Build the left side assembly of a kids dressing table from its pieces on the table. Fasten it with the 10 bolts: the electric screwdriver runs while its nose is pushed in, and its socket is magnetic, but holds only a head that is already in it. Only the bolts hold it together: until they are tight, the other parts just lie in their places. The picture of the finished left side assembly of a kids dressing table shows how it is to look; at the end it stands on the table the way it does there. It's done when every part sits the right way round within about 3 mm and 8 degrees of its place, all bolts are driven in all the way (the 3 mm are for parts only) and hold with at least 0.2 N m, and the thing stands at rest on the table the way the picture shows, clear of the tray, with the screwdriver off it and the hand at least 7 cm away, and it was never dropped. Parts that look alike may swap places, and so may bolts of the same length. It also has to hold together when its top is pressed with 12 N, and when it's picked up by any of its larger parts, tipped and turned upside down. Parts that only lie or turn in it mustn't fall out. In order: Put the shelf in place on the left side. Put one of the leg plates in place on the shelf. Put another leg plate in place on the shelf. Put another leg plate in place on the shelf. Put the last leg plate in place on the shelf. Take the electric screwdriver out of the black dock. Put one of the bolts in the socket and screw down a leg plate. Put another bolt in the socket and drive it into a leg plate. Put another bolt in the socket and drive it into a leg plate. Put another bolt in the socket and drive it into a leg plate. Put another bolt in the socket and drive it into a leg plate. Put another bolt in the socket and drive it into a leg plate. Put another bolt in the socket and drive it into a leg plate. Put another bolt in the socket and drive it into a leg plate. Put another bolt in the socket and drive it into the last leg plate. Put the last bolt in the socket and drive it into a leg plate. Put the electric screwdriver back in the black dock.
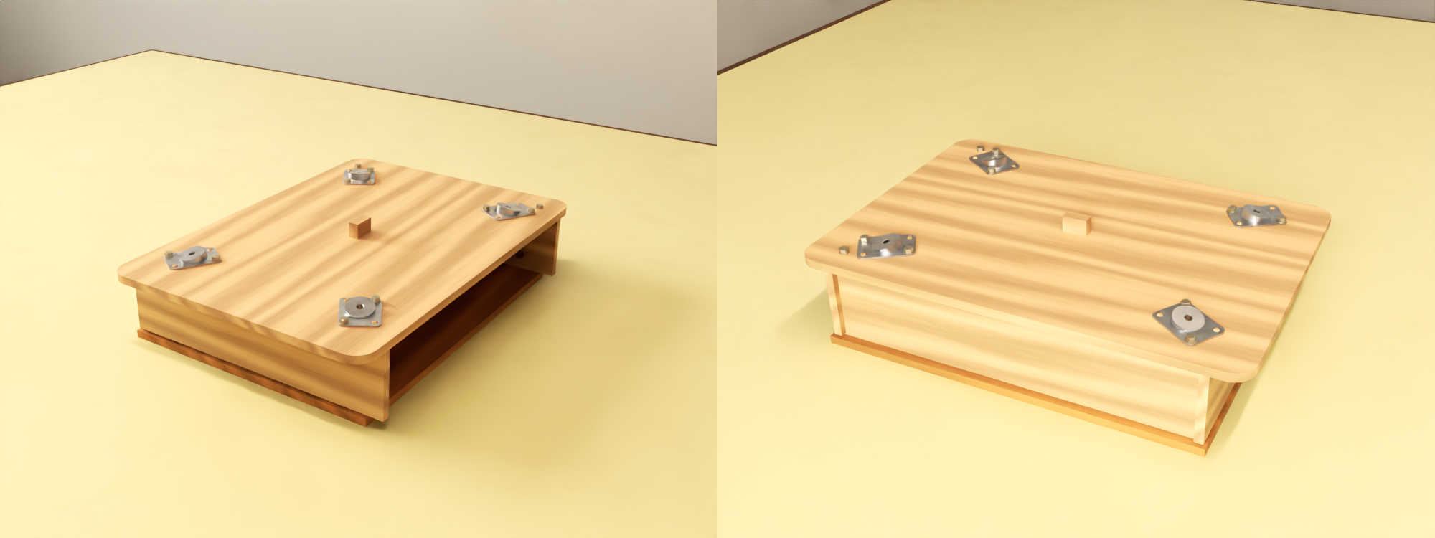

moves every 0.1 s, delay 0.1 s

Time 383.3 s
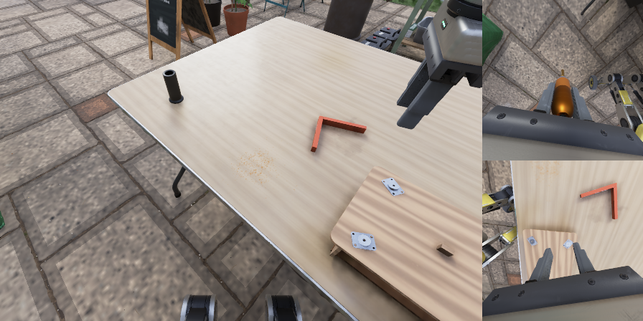C552 R560553311500600500539500592040e619517269 L345548306500600500598500478030e372519249 E500552

B487499581
L501499501 B487499580
R501500499 L502499502 B487499578
R503500498 L503499504499501501500 B487499574
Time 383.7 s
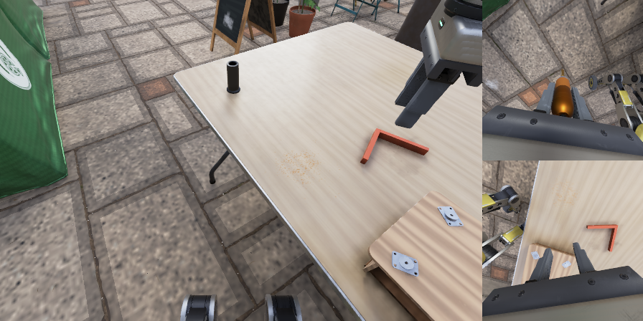C552 R559553312500600500539500592040e619517269 L345548305500600500598500479030e372520248 E500552

R504500497500501501500 L504499506 B488500571
R505500497 L505499508500501500500 B489500567
R506500497500502500500 L505499509500502500500 B490499562
R508500496 L507498511500502500500 B491499556
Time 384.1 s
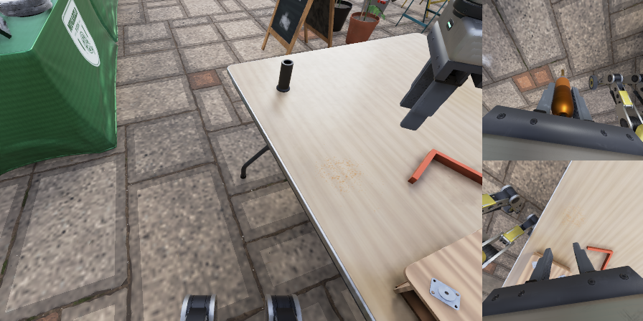C552 R561553310500600500540500592040e620518268 L347548308500600500597500478030e372519249 E500552

R509500495500502500500 L509498512500502500500 B491500550
R508500494500503500500 L509499514500503500500 B492500543
R508500493500503500500 L509500514500503500500 B494500536
R510500493500503500500 L511499516500503500500 B496500529
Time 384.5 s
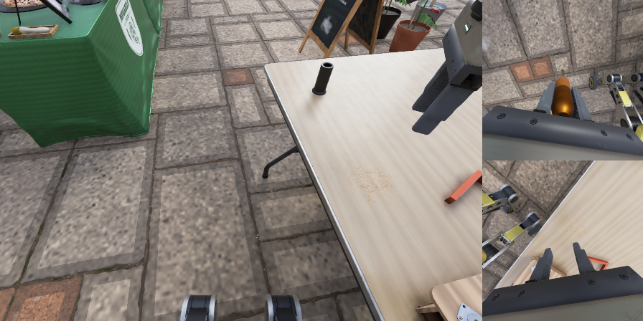C552 R565553308500600500544500590040e621518266 L350548314500600500596500474030e373517251 E500552

R511500493500504500500 L512499517500503500500 B497500521
R511500492500504500500 L512499517500503500500 B497500513
R511501492500503500500 L513498517500503500500 B498500506
R510500492500503500500 L512498516501504500500e505491511 B496500501
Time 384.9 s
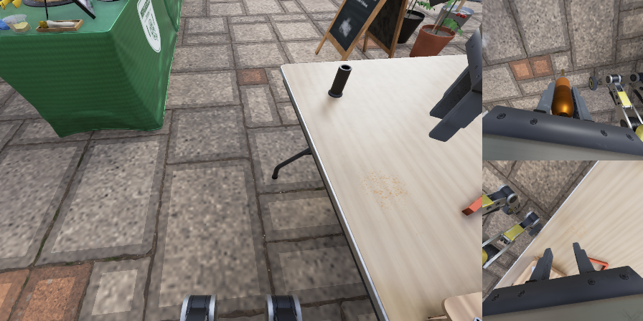C552 R569553305500600500549500587040e623520262 L355548321500600500595500469030e375514255 E500552

R508500494 L510499513 B488500500
R505500495500502500500 L506499507500501500500 B478500500
L502499501 B468500500
L501499501 B460500500
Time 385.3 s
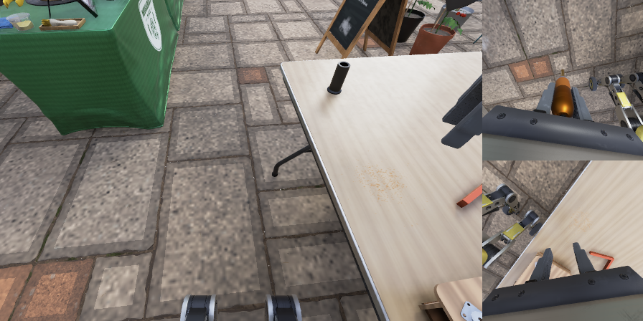C552 R572553302500600500552500586040e625521260 L359548326500600500594500466030e376512260 E500552

B453500500
L500498499 B447500500
B441500500
B437500500
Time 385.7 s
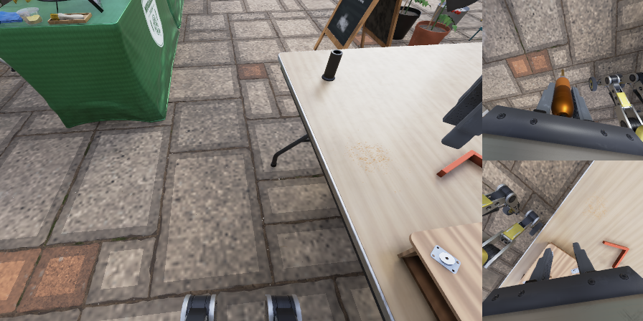C552 R572553302500600500552500586040e625521261 L359548326500600500594500466030e377512262 E500552

B434500500
B433500500
B432500500
B433500500
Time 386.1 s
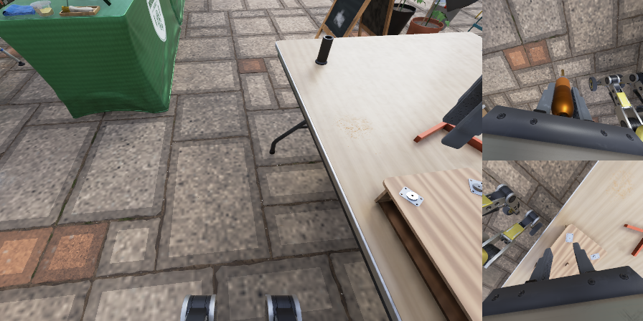C552 R572553302500600500552500586040e625521258 L359548326500600500594500466030e377512259 E500552

B436500500
B440500500
B445500500
B451500500
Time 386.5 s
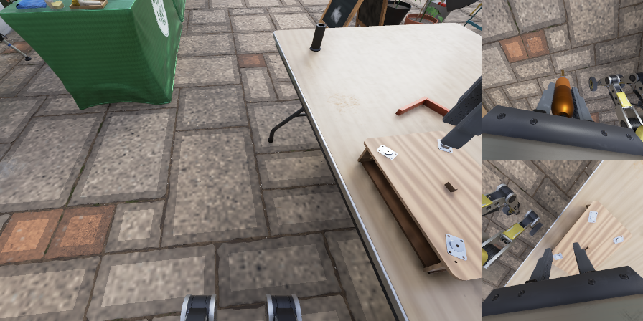C552 R572553302500600500552500586040e625521258 L359548326500600500594500466030e377512259 E500552

B459500500
B467500500
B475500500
B484500500
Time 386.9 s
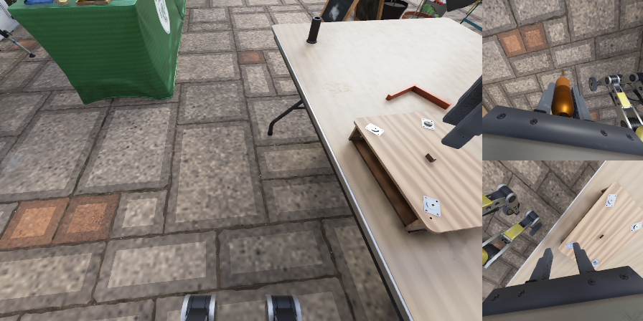C552 R572553302500600500552500586040e625521258 L359548326500600500594500466030e377512259 E500552

B493500500
R501500500 L502500502500501500500 B500500496
R504500498500501500500 L504500506500502500500 B504500489
R507500494500502500500 L509499511500502500500 B506500480
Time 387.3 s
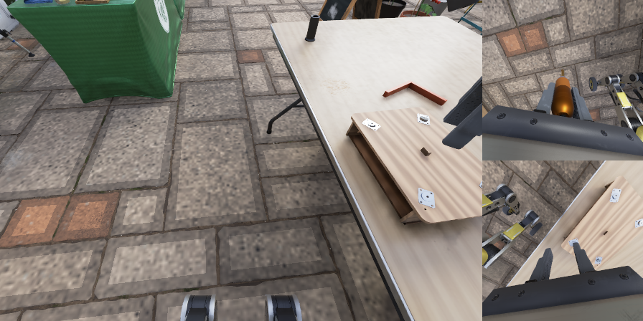C552 R572553302500600500552500586040e625521258 L359548326500600500594500465030e377512258 E500552

R509500492500503500500 L513498516500503501500 B508499471
R511500490500504500500 L515499518500504501500 B510499462
R511501490500504500500 L516499518500504500500 B512499454
R509500490500503500500 L514499517500504500500 B514500447
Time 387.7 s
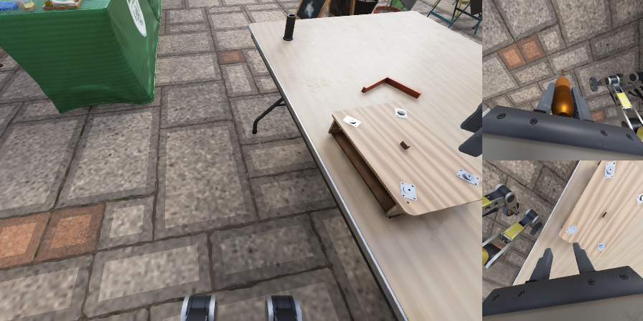C552 R577553298500600500556500583040e626522254 L365548333500600500592500461030e379511261 E500552

R508500491500503500500 L513499516500503500500 B516499441
R508500492499503500500 L512499514500503500500 B517499436
R508500492499503500500 L512499512500503500500 B519499431
R506500493500503500500 L511499510501502500500 B520499426
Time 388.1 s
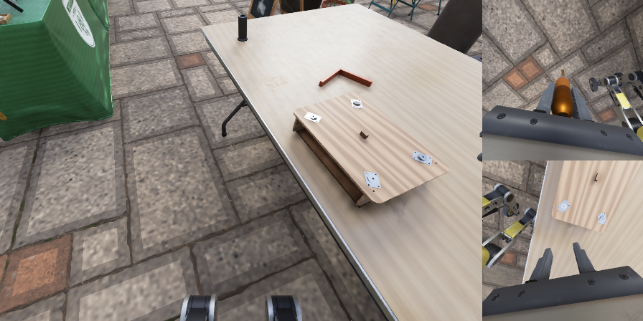C552 R580553294500600500560500580040e627523249 L370548340500600500590500456030e382509267 E500552

R505500494 L509499510501502500500 B521498423
R505500495500501500500 L508499508500502501500 B522498421
R504500496500501500500 L506498505 B522498420
R502500498500501500500 L503499503500501500500 B522499420
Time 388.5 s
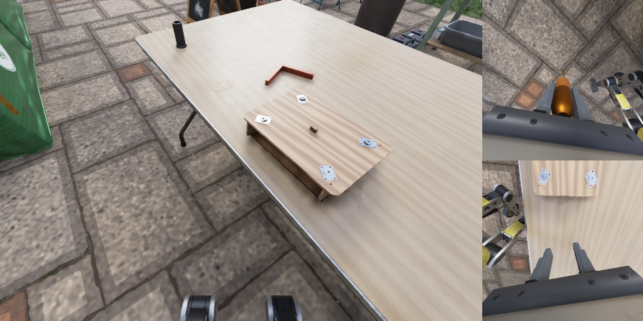C552 R582553292500600500562500578040e628524246 L374548344499600500589501453030e384509269 E500552

R501500498 B522499420
R500500500 B522499422
R499500501 L499498498 B521498425
R498500503500499500500 L496498495500499500500 B519498429
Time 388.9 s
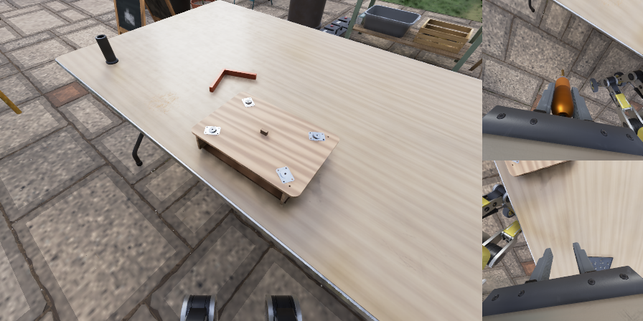C552 R582553292500600500563500578040e628524245 L375548344500600500588500453030e385509271 E500552

R497500504 L494499493500498500500 B518499434
R496500504500498500500 L492499492501498500500 B517499439
R495500506500498500500 L490499490500498500500 B515499445
R494500507500498500500 L490499488500497500500 B513499452
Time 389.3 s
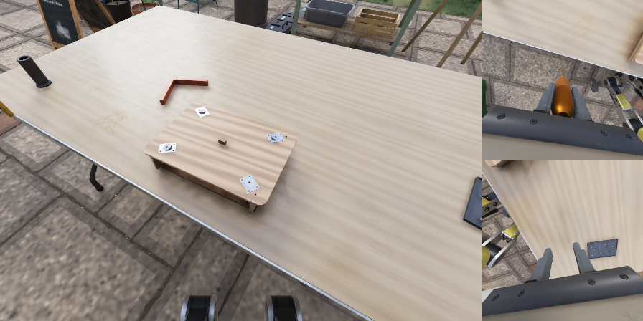C552 R581553293500600500561500579040e628524246 L372548341500600500589500455030e384509269 E500552

R493500507500497500500 L489499486500497500500 B511500460
R491500508500496500500 L487499485500497500500 B509500468
R490500509500496500500 L486499484500496500500 B507500476
R491500510500497500500 L486499483500496500500 B504500485
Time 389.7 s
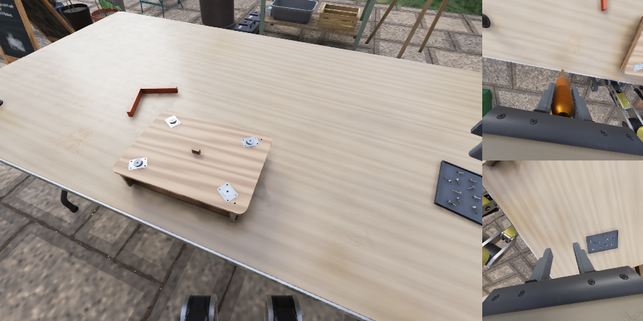C552 R577553297500600500557500582040e627523250 L366548335499600500591500459030e381510266 E500552

R490500510500497500500 L485499482500497500500 B501500493
R490500509500496500500 L486499481500497500500
R492500507500497500500 L489499485500497499500
R495500505500498500500 L493499491500498500500
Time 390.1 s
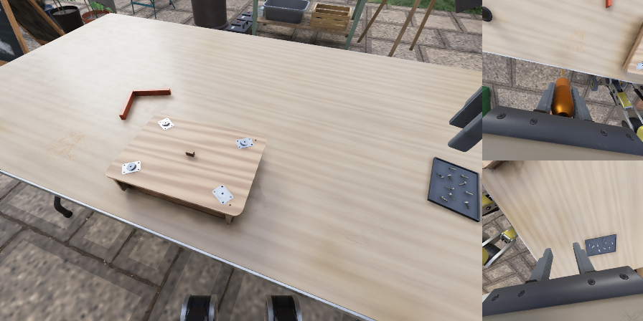C552 R573553302500600500552500585040e625521257 L360548327500600500594500465030e377512260 E500552

L497499495
hold
R500500500
hold
L500500501
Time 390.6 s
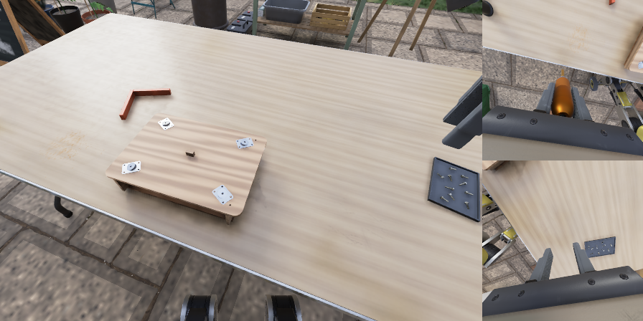C552 R572553302500600500552500586040e625521258 L359548326499600500594500465030e376513259 E500552

hold
L500499500
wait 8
L501499500
L508499500500502500500
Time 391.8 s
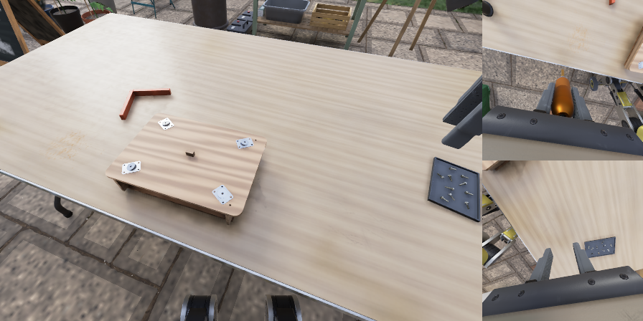C552 R572553302500600500552500586040e625521258 L359548326499600500594500465030e377513259 E500552

L519499501500505500500
L531499501500509500500
L540499501500512500500
L545499501500513500500
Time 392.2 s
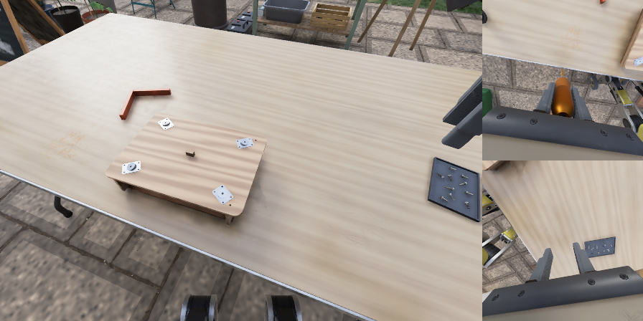C552 R572553302500600500552500586040e625521258 L367548326499600500591501458030e376513258 E500552

L547499501500514499500
L548500501500514499500
L549500502500514499500
L549500502500514500500e506492510
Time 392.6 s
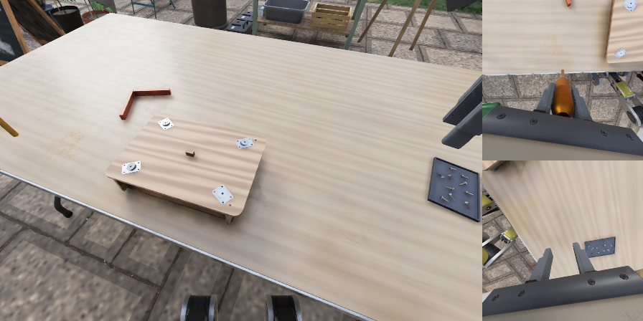C552 R572553302500600500552500586040e625521258 L387548327499600500580501440030e376513258 E500552

L548500502500514500500
L548499502500514499500
L549500502500514499500
L549500502500514500500
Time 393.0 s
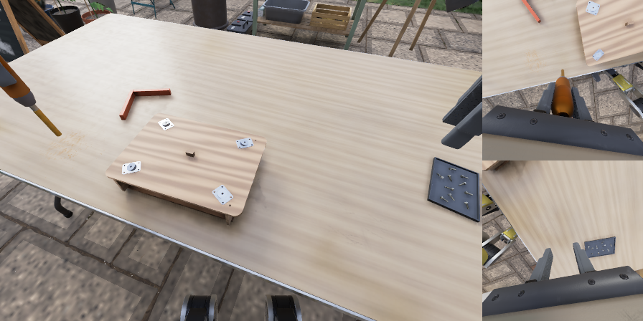C552 R572553302500600500552500586040e625521258 L408549328500600500565501424030e379510264 E500552

L549500502500514500500e516489520
L548500502500514500500
L548499502500514499500
L548499502500515499500
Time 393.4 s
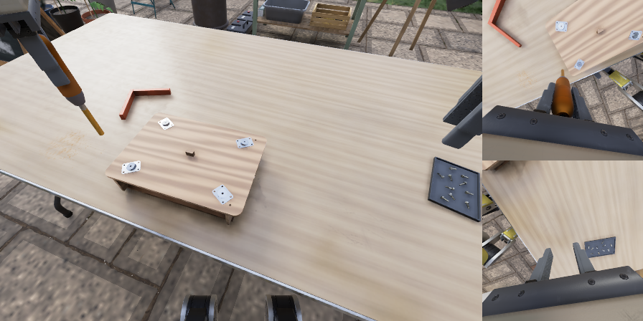C552 R572553302500600500552500586040e625521258 L430549329499600500548501412030e386506273 E500552

L547500501500514500500e524490522
L545499502500513500500
L542499502500512500500
L532500501500509499500
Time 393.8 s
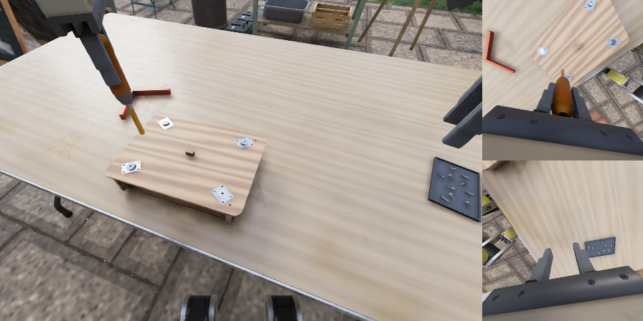C552 R572553302500600500552500586040e625521258 L451549329499600500528500404030e396502283 E500552

L521500501500506499500
L511499501500504500500
L504499500
hold
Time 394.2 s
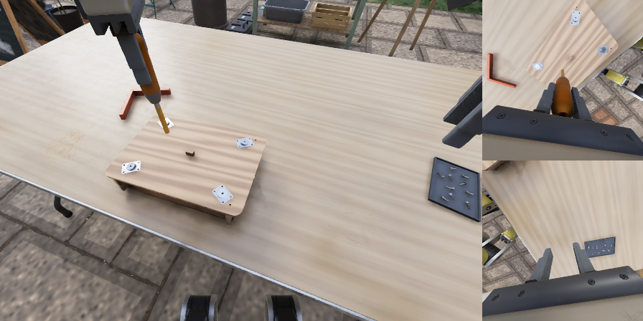C552 R572553302500600500552500586040e625521258 L461549330500600500517500402030e403501288 E500552

hold
hold
hold
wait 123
R500494500
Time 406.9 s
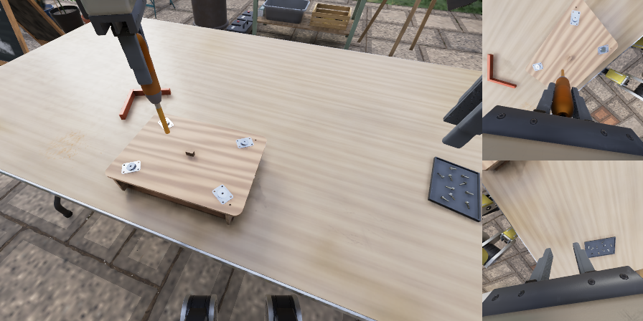C552 R572553302500600500552500586040e625521258 L461549330500600500517500401030e403501288 E500552

R501484500500501500491
R511490501500507500500
R525509504500516500491
R535523505500522500500
